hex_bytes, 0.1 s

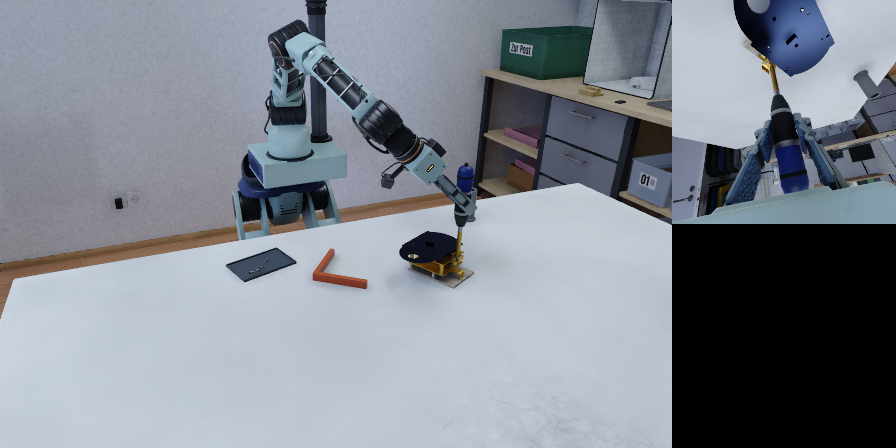R 278 470 1096, 68 70 20, -28 0 96, 34. Base. Camera 663, 0 43 90, 100 1 0

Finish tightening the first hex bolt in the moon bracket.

8087FF80C800800800D9E800800800
